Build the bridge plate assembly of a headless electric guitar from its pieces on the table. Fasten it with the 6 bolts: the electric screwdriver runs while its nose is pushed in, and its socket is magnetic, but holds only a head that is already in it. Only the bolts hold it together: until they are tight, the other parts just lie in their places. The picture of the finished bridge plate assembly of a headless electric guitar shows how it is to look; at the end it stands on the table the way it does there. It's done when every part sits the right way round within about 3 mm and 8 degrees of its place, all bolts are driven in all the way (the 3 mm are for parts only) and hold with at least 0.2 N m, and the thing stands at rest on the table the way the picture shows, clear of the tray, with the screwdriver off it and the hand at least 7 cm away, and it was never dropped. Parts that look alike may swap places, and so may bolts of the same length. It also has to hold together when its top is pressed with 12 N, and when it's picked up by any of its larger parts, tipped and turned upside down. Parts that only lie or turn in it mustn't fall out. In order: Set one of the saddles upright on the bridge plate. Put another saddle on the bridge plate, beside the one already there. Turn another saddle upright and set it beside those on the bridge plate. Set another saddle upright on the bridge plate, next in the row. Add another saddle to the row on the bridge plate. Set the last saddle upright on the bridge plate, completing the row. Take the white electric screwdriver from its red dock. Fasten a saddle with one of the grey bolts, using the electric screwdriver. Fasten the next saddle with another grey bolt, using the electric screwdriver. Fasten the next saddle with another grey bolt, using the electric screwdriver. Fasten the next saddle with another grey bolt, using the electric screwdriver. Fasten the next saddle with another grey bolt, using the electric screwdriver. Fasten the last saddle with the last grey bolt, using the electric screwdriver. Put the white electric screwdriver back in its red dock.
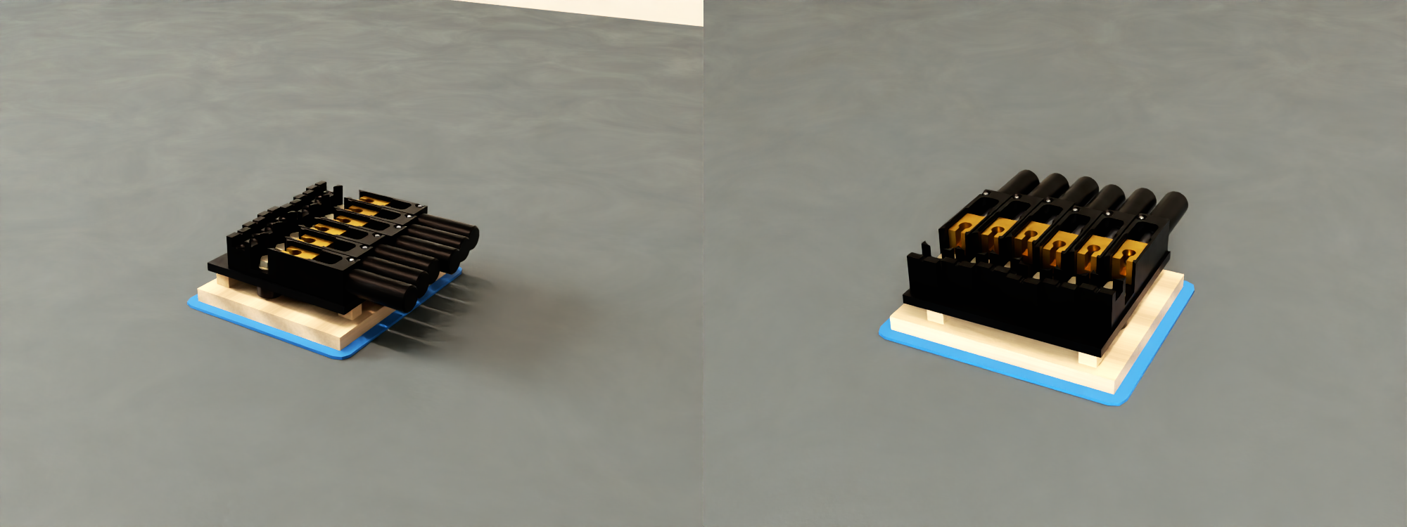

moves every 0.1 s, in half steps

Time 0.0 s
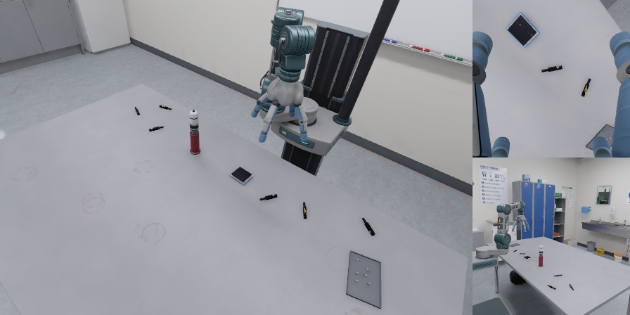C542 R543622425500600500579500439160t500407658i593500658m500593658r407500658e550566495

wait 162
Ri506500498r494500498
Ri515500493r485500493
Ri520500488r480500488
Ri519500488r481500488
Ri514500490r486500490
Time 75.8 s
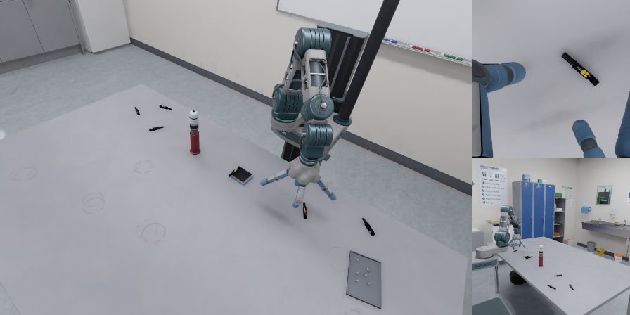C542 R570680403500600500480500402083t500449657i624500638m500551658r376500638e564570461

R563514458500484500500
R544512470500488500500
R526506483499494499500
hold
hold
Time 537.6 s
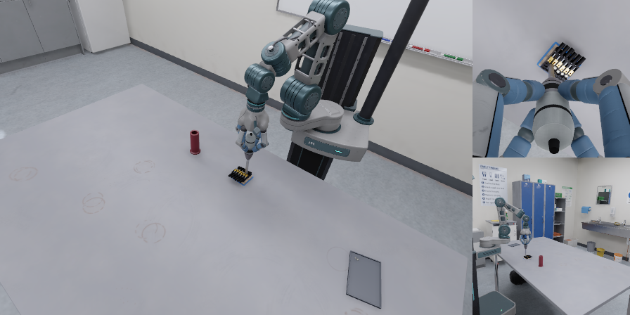C542 R524655437500600500428500570026t500477655i524500655m500522654r477500654e574551472

Ri465496476m502471481r534496477
Ri465496476m502471481r534496477
R501506501i465496476m502471481r534496477
Ri465496476m502471481r534496477
Ri465496476m502471481r534496477
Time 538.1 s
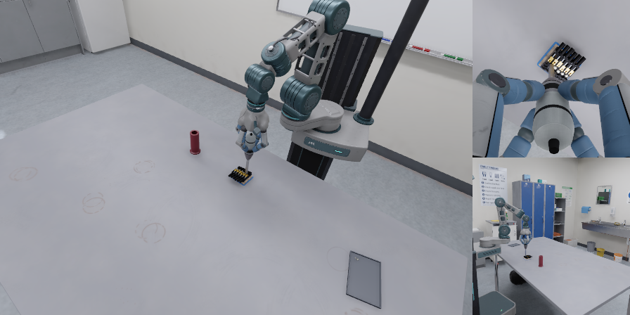C542 R525655437500600500428500570026t500477655i524500655m500522654r477500654e574551472

Ri465496476m502471481r534496477
Ri465496476m502471481r534496477
Ri465496476m502471481r534496477
Ri465496476m502471481r534496477
R500506500i465496476m502471481r534496477
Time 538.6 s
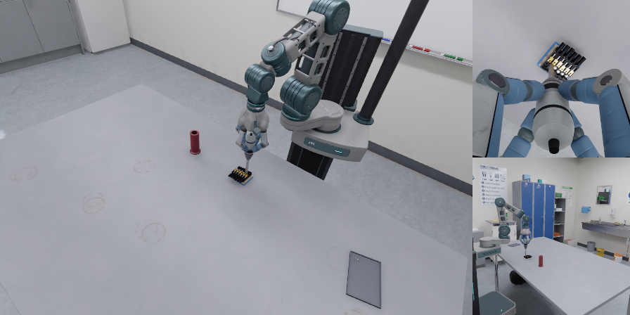C542 R525655437500600500428500570026t500477655i524500655m500522654r477500654e574551472

Ri465496476m502471481r534496477
Ri465496476m502471481r534496477
Ri465496476m502471481r534496477
Ri465496476m502471481r534496477
Ri465496476m502471481r534496477
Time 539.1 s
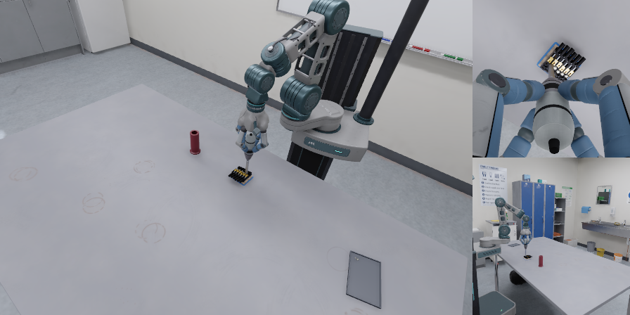C542 R524655437500600500428500570026t500477655i524500655m500522654r477500654e574551472

Ri465496476m502471481r534496477
Ri465496476m502471481r534496477
Ri465496476m502471481r534496477
R501506501i465496476m502471481r534496477
Ri465496476m502471481r534496477
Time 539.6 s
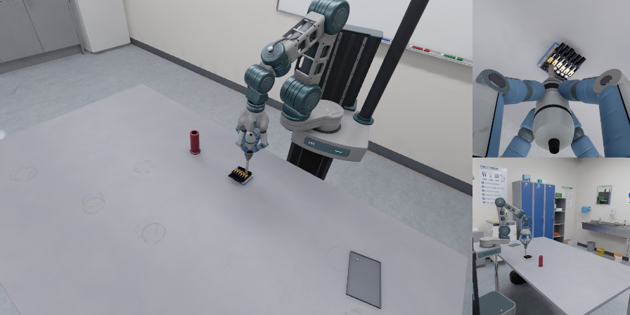C542 R524655437500600500428500570026t500477655i524500655m500522654r477500654e574551472

Ri465496476m502471481r534496477
Ri465496476m502471481r534496477
Ri465496476m502471481r534496477
Ri465496477m502471482r534496477
Ri465496477m502471482r534496477
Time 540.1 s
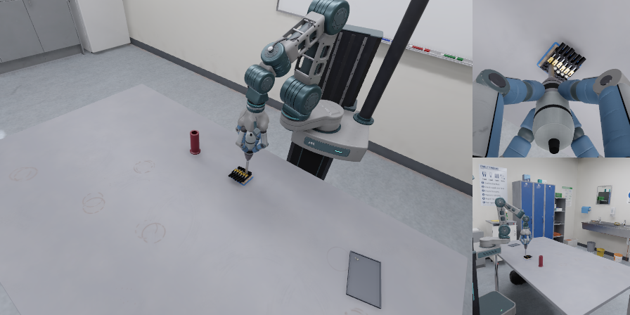C542 R524655437500600500428500570026t500477655i524500655m500522654r477500654e574551472

Ri465496476m502471481r534496477
Ri465496477m502471482r534496477
Ri465496477m502471482r534496477
Ri465496476m502471481r534496477
R501506501i465496476m502471481r534496477
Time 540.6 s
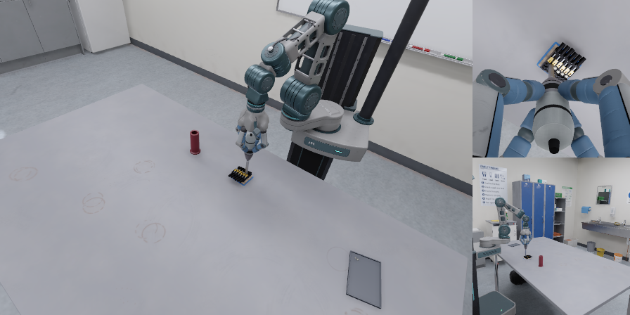C542 R524655437500600500428500570026t500477655i524500655m500522654r477500654e574551472

Ri465496477m502471482r534496477
Ri465496477m502471482r534496477
Ri465496477m502471482r534496477
Ri465496476m502471481r534496477
Ri465496476m502471481r534496477
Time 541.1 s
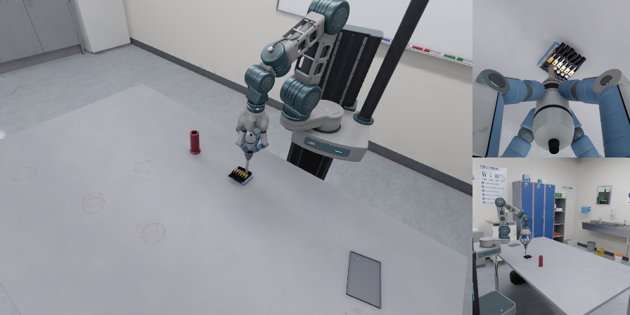C542 R525656437500600500428500570026t500477655i524500655m500522654r477500654e574551472

R500506500i465496476m502471482r534496477
Ri465496476m502471482r534496477
Ri465496476m502471482r534496477
Ri465496476m502471482r534496477
Ri465496476m502471482r534496477
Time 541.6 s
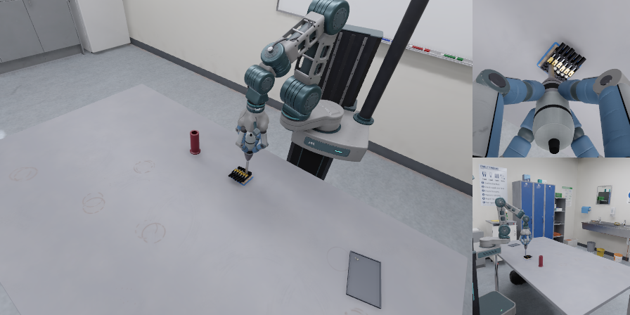C542 R524656437500600500428500570026t500477655i524500655m500522654r477500654e574551472

Ri465496476m502471482r534496477
Ri465496476m502471482r534496477
Ri465496476m503471482r534496477
Ri465496476m503471482r534496477
R501504501i465496476m503471482r534496477
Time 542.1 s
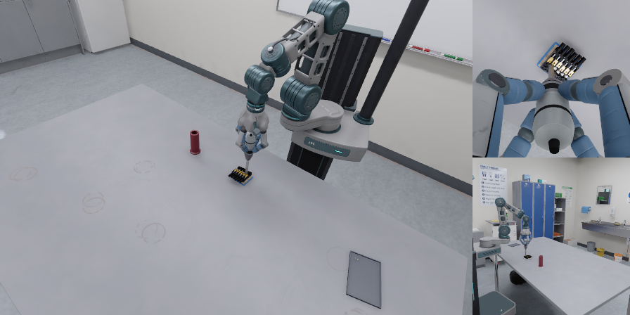C542 R524656437500600500428500570026t500477655i524500655m500522654r477500654e574551472

R501502501i465496476m503471482r534496477
R501498501i465496476m503471482r534496477
R500496500i465496476m503471482r534496477
R500498500i465496476m503471482r534496477
R500498500i465496476m503471482r534496477
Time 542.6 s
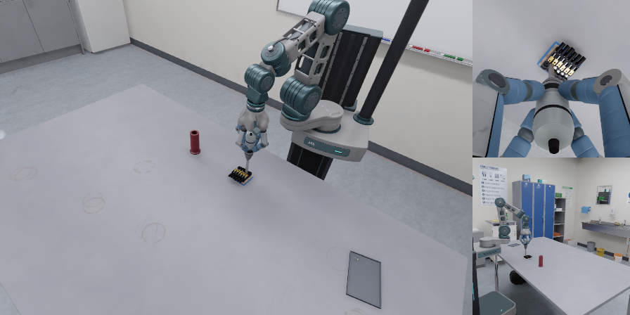C542 R525655437500600500428500570026t500477655i524500655m500522654r477500654e574551472

Ri465496476m503471482r534496477
R500496500i465496477m503471482r534496477
Ri465496477m503471482r534496477
Ri465496476m503471481r534496477
R500494500i465496476m503471481r534496477
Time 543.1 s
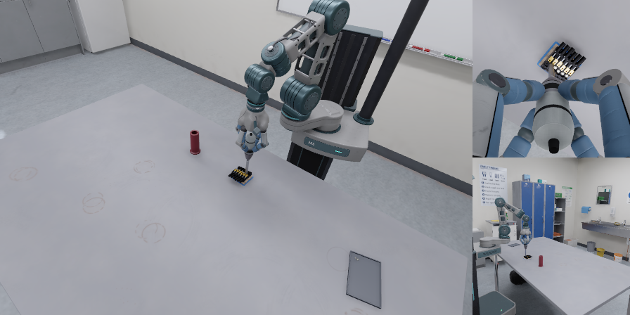C542 R525655437500600500428500570026t500477655i524500655m500522654r477500654e574551472

Ri465496476m503471481r534496477
R500494500i465496476m503471482r534496477
R500496500i465496476m503471482r534496477
R500494500i465496476m503471481r534496477
Ri465496476m503471481r534496477
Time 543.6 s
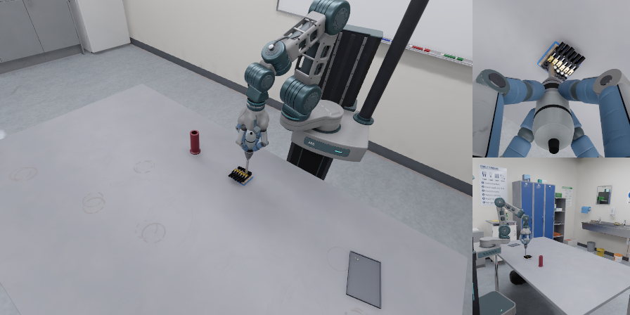C542 R524654437500600500428500570026t500477655i524500655m500522654r477500654e575551473

R500494500i465496476m503471481r534496477
Ri465496476m503471482r534496477
Ri465496476m503471482r534496477
Ri465496476m503471481r534496477
Ri465496476m503471481r534496477
Ri465496476m503471481r534496477
Ri465496476m503471482r534496477
Ri465496476m503471482r534496477
Ri465496476m503471481r534496477
Ri465496476m503471481r534496477
Ri465496477m503471482r534496477
Ri465496477m503471482r534496477
Ri465496476m503471481r534496477
Ri465496476m503471481r534496477
Ri465496476m503471481r534496477
Ri465496476m503471482r534496477
Ri465496476m503471482r534496477
Ri465496476m503471481r534496477
Ri465496476m503471481r534496477
Ri465496476m503471482r534496477
Ri465496476m503471482r534496477
Ri465496476m503471482r534496477
Ri465496476m503471481r534496477
Ri465496476m503471481r534496477
Ri465496476m503471482r534496477
Ri465496476m503471482r534496477
Ri465496476m503471482r534496477
Ri465496476m503471482r534496477
Ri465496476m503471482r534496477
Ri465496476m503471482r534496477
Ri465496476m503471482r534496477
Ri465496476m503471482r534496477
Ri465496476m503471482r534496477
Ri465496476m503471482r534496477
Ri465496476m503471482r534496477
Ri465496476m503471482r534496477
Ri465496476m503471482r534496477
Ri465496476m503471482r534496477
Ri465496476m503471482r534496477
Ri465496476m503471482r534496477
Ri465496476m503471482r534496477
Ri465496476m503471482r534496477
Ri465496476m503471482r534496477
Ri465496476m503471482r534496477
Ri465496476m503471482r534496477
Ri465496476m503471482r534496477
Ri465496476m503471482r534496477
Ri465496476m503471482r534496477
Ri465496476m503471482r534496477
Ri465496476m503471482r534496477
Ri465496476m503471482r534496477
Ri465496476m503471482r534496477
Ri465496476m503471482r534496477
Ri465496476m503471482r534496477
Ri465496476m503471482r534496477
Ri465496476m503471482r534496477
Ri465496476m503471482r534496477
Ri465496476m503471482r534496477
Ri465496476m503471482r534496477
Ri465496476m503471482r534496477
Ri465496476m503471482r534496477
Ri465496476m503471482r534496477
Ri465496476m503471482r534496477
Ri465496476m503471482r534496477
Ri465496476m503471482r534496477
Ri465496476m503471482r534496477
Ri465496476m503471482r534496477
Ri465496476m503471482r534496477
Ri465496476m503471482r534496477
Ri465496476m503471482r534496477
Ri465496476m503471482r534496477
Ri465496476m503471482r534496477
Ri465496476m503471482r534496477
Ri465496476m503471482r534496477
R503496500i465496476m503471482r534496477
R503488500i465496476m503471482r534496477
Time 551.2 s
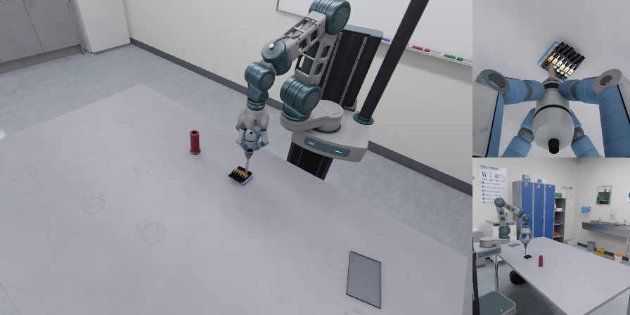C542 R525653437500600500428500570026t500477655i524500655m500522654r477500654e575551473

R504476496i465496476m503471482r534496477
R522468479i465496476m503471482r534496477
R544468461500502500500i465496476m503471482r534496477
R559476445i465496476m503471482r534496477
R565482438500502500500i465496476m503471482r534496477
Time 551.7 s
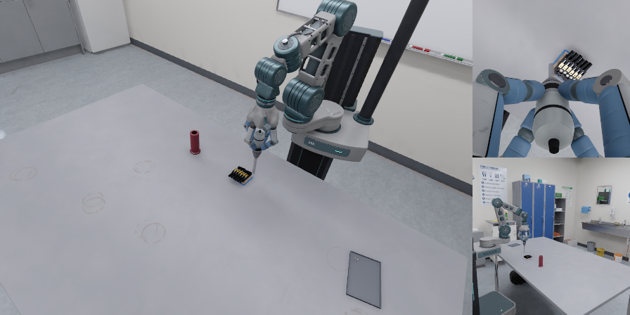C542 R533647430500600500429500570026t500477655i524500655m500522654r477500654e582553474

R568486435499504499500i465496476m503471482r534496477
R569486433499504499500i465496476m503471482r534496477
R568486435i465496476m503471482r534496477
R568488435501502499500i465496476m503471482r534496477e505498480
R568490435500504500500i465496476m503471482r534496477
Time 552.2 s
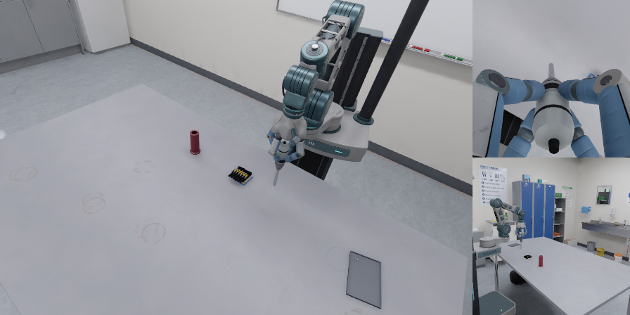C542 R549644414500600500431500572026t500477655i524500655m500522654r477500654e586553470

R568494435i465496476m503471482r534496477
R569496433499502499500i465496476m503471482r534496477
R568498435i465496476m503471482r534496477
R568498435499502499500i465496476m503471482r534496477
R568502435500504500500i465496476m503471482r534496477
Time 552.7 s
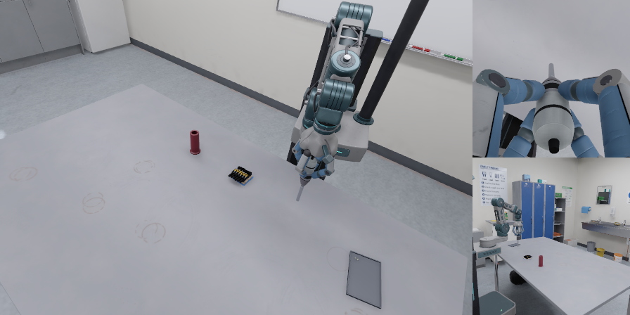C542 R570643395500600500433500574026t500477655i524500655m500522654r477500654e589552459

R569506433i465496476m503471482r534496477
R569508433499502499500i465496476m503471482r534496477
R568508435499502499500i465496476m503471482r534496477
R568510435497504500500i465496476m503471482r534496477
R568514435i465496476m503471482r534496477
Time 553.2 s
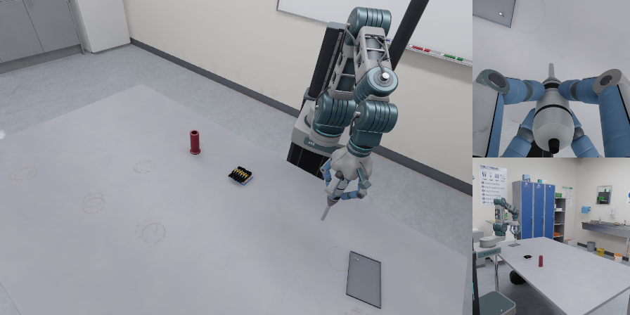C542 R588646377500600500435500576026t500477655i524500655m500522654r477500654e594551442

R568516438500502500500i465496476m503471482r534496477
R567514436500502500500i465496476m503471482r534496477
R565514438499504499500i465496476m503471482r534496477
R561514442i465496476m503471482r534496477
R554512447497502500500i465496476m503471482r534496477
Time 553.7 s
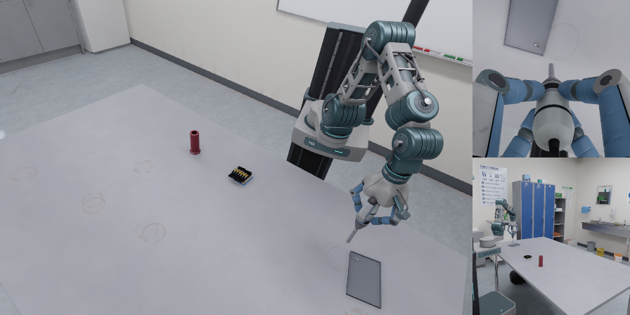C542 R606650360500600501437499578026t500477655i524500655m500522654r477500654e602554424

R541508462i465496476m503471482r534496477
R527504476i465496476m503471482r534496477
R512500490i465496476m503471482r534496477
Ri465496476m503471482r534496477
Ri465496476m503471482r534496477
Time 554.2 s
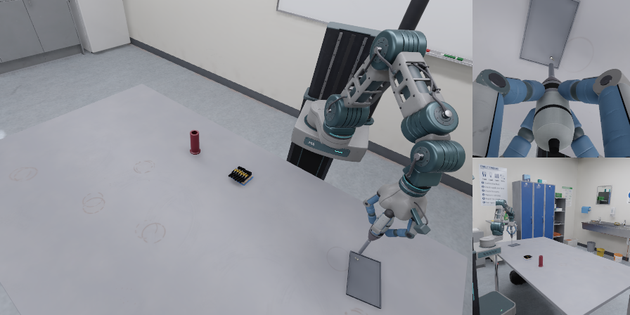C542 R613652354500600500438500578026t500477655i524500655m500522654r477500654e606556419

Ri465496476m503471482r534496477
Ri465496476m503471482r534496477
Ri465496476m503471482r534496477
Ri465496476m503471482r534496477
Ri465496476m503471482r534496477
Ri465496476m503471482r534496477
Ri465496476m503471482r534496477
Ri465496476m503471482r534496477
Ri465496476m503471482r534496477
Ri465496476m503471482r534496477
Ri465496476m503471482r534496477
Ri465496476m503471482r534496477
Ri465496476m503471482r534496477
Ri465496476m503471482r534496477
Ri465496476m503471482r534496477
Ri465496476m503471482r534496477
Ri465496476m503471482r534496477
Ri465496476m503471481r534496477
Ri464496476m503471481r534496477
Ri464496476m503471482r534496477
Ri465496476m503471482r534496477
Ri465496476m503471482r534496477
Ri464496476m503471481r534496477
Ri464496476m503471481r534496477
Ri464496476m503471482r534496477
R497504494i464496476m503471482r534496477
R498516485500502500500i464496476m503471482r534496477
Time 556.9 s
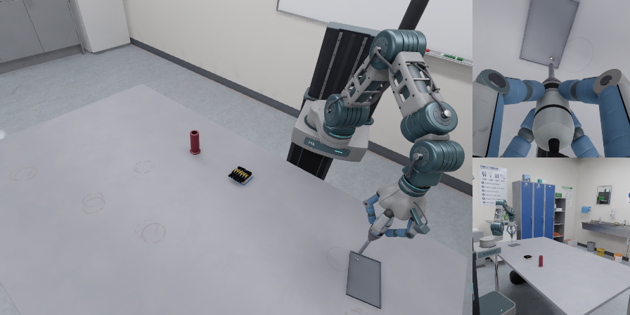C542 R612652354500600500438500578026t500477655i524500655m500522654r477500654e606556418

R496522483i464496476m503471481r534496477
R498520490i464496476m503471481r534496477
R499512499i464496476m503471482r534496477
R499508501i464496476m503471482r534496477
R500504494500486500500i464496476m503471481r534496477
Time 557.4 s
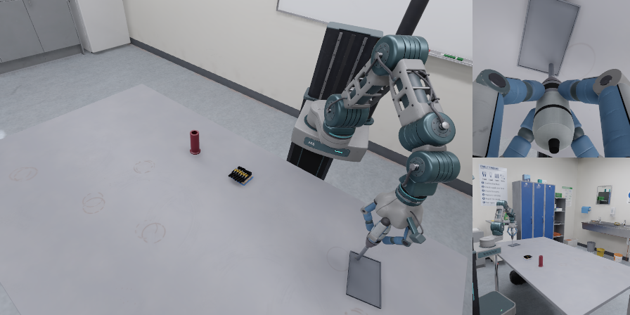C542 R612657351500600500438500579026t500477655i524500655m500522654r477500654e606558414

R501502487500464500500i464496476m503471481r534496477
R502502480500440500500i464496476m503471482r534496477
R502500474500422500500i464496476m503471482r534496477
R502500469500412500500i464496476m503471482r533496478
R502500469499410499500i464496476m503471482r533496478
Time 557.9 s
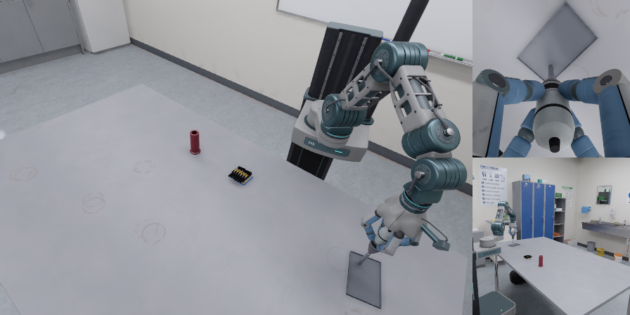C542 R612657345500600500405500533026t500477655i524500655m500522654r477500654e605561410

R502500472499410499500i464496476m503471482r533496478
R502500472499410499500i464496476m503471482r533496478
R503500470500410500500i464496476m503471482r533496478
R503500470500410500500i464496476m503471482r533496478
R502500469500410500500i464496476m503471482r533496478
